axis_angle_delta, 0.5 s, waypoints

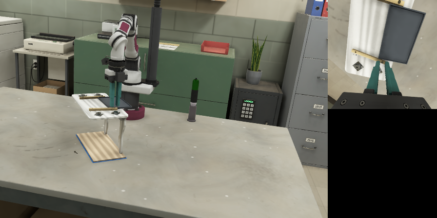R 477 67 220, 0 0 -100, -72 69 0, 14. Camera 1778 473 669, -94 -15 -32, -19 98 9

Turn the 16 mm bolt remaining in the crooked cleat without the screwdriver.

position: 0.0 0.0 0.6; rotation: 0.94 -0.32 -0.12 0.2
